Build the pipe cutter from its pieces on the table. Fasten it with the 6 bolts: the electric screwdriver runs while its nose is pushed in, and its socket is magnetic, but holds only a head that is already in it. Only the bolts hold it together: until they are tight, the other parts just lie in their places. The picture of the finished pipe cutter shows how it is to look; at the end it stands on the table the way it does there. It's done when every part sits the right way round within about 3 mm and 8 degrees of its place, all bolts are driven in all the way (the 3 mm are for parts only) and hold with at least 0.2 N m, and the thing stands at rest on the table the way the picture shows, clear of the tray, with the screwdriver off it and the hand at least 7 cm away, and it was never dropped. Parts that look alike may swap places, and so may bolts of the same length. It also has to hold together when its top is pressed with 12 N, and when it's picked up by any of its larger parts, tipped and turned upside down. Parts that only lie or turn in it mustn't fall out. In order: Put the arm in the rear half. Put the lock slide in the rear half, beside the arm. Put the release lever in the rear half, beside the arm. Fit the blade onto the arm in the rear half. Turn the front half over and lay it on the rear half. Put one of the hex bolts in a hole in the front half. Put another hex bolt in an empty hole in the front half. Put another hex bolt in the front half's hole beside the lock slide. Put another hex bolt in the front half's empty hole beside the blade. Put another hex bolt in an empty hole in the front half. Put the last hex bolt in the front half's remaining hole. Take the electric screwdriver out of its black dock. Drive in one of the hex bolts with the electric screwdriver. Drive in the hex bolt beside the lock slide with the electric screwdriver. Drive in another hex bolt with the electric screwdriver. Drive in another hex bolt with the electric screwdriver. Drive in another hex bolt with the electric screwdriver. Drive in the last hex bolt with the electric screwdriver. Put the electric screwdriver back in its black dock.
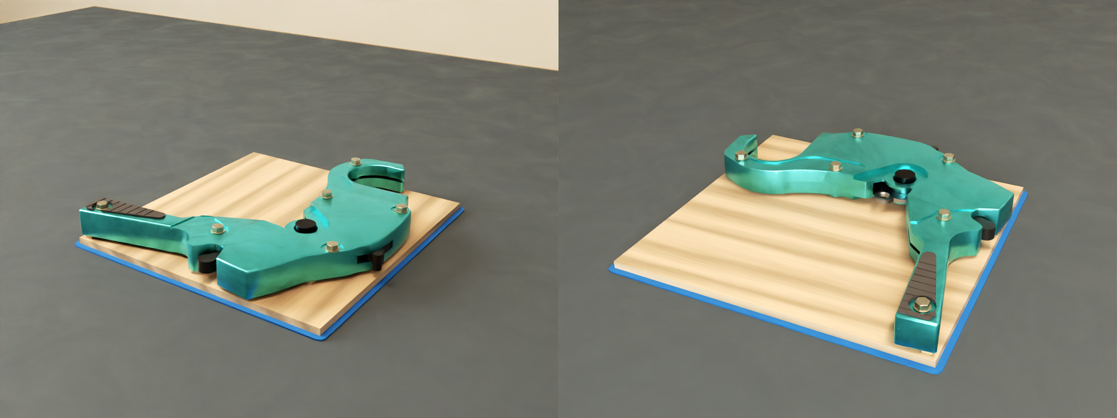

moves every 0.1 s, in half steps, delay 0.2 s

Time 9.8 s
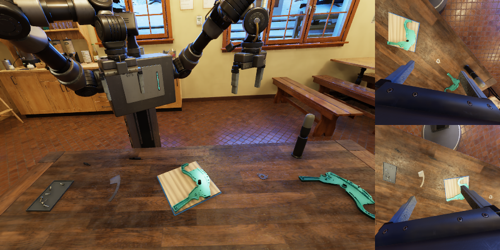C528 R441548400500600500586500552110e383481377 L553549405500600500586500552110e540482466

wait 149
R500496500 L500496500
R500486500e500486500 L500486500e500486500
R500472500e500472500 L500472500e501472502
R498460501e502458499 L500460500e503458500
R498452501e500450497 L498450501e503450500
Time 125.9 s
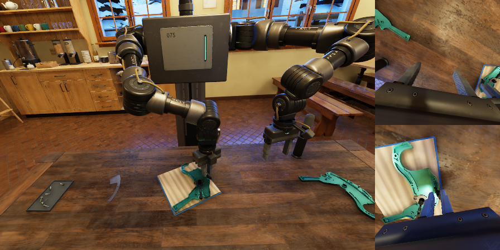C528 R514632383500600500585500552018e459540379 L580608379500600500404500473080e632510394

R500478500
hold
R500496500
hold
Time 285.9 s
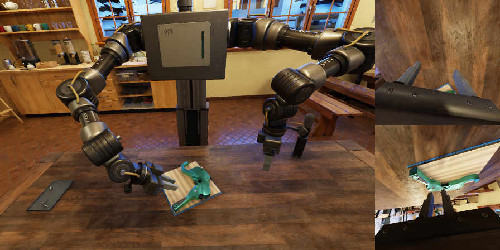C528 R478621359570568523466504594020e400543391 L564608368500600500457500410080e619516379

R477498506500506500500 L477498490500506500500 B500500445
R478500507500506500500 L478500492500504500500 B500500441
R479500509 L478500495500504500500 B500500436
R482500509500504500500 L479500496500504500500 B500500431
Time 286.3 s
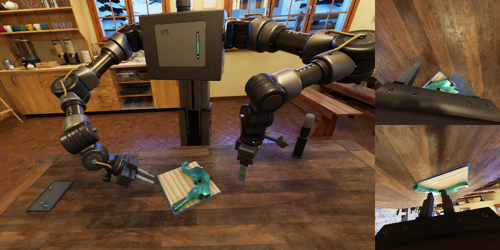C528 R454621366573568508486504599020e382543412 L540608357500600500440500420080e596517358

R482500509500504500500 L479498496500504500500 B500500427
R485500510500504500500e483496514 L482498496500504500500 B500500425
R489498509499504498500 L486500498500504500500 B500500422
R492498509 L488500501500504500500 B500500419
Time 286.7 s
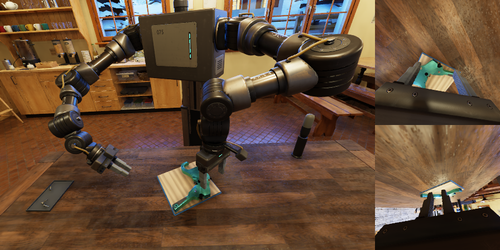C528 R427621381573568490511504599020e367543443 L508608351500600500422500437080e563517339

R493500508500502500500 L490498503 B500500418
R495500507 L493498501 B500500417
R497500505500502500500 L496500501 B500500417
B500500418
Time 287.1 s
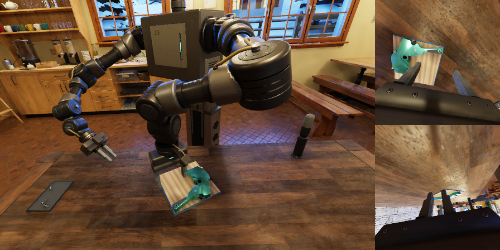C528 R403621404567568470537504593020e361543480 L473608353500600501408500461080e524517328

L501500502500502500500 B500500417
B500500419
R502500499 L503500500 B500500421
R503500495500498500500 L506500498500498500500 B500500423
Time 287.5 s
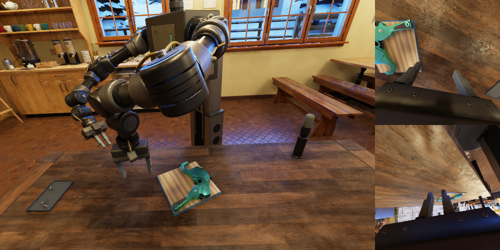C528 R387621430557568454560504580020e365543515 L442608364500600501401500486080e485517327

R505498493 L508500497 B500500425
R504498492500498500500 L508498494500498500500 B500500429
R504500489500498500500 L511498491498496501500 B500500434
R503500485500496500500 L514500489 B500500439
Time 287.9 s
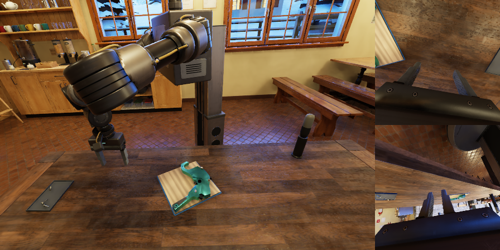C528 R380621456546568443576504565020e377543543 L418608379501600501400500508080e451517333

R504500482500496500500 L516502488500496500500 B500500444
R502500480500496500500 L514500486500496500500 B500500448
R501500479500496500500 L514500486500496500500 B500500454
R501498479500494500500 L515500483500494500500 B500500460
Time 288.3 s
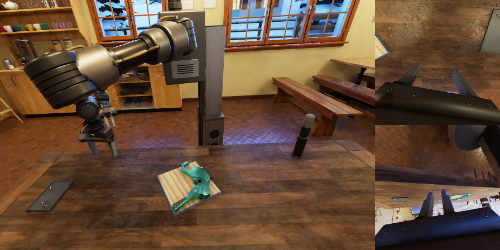C528 R378622474537567436584504553020e389543560 L405608392500600500402500522080e429517341

R500498477500494500500 L516500482500494500500 B500500467
R500498474501494502500 L517500479500494500500 B500500473
R500500474501494502500 L517500479500494500500 B500500479
R500500474500494500500 L518500478500494500500 B500500486
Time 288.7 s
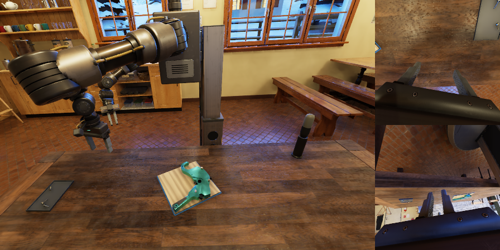C528 R378621482533568434588504548020e396543565 L399608399500600500404500528080e418517346

R500500474500494500500 L518500478500494500500 B500500493
R499500473500494500500 L518500478500494500500e520490480 B504500498
R499500476 L515500480 B514500501
R498502484502496499500 L507500487500496500500 B527500501
